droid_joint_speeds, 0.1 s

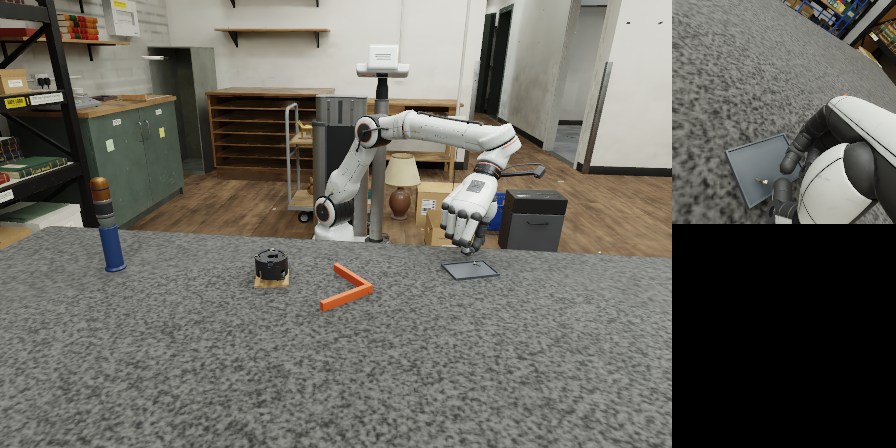R joints -51 24 69 -71 103 56, 561 400 32, 3 -2 -100, 82 -56 4, 0, tips 25 52 154, 26 82 157, 9 61 105, -14 58 93, -30 56 84. Torso joints 130. Base. Camera 1559 175 487, -93 -10 -36, -11 99 1

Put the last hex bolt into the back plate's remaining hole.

[0.00, 0.03, -0.02, 0.00, -0.01, 0.01, 1.00, 0.000, 0.000, 0.000, 0.000, 0.000, 0.000, 0.000, 0.000, 0.000, 0.000, 0.000, 0.000, 0.000, 0.000, 0.000, 0.000, 0.000, 0.000, 0.00]
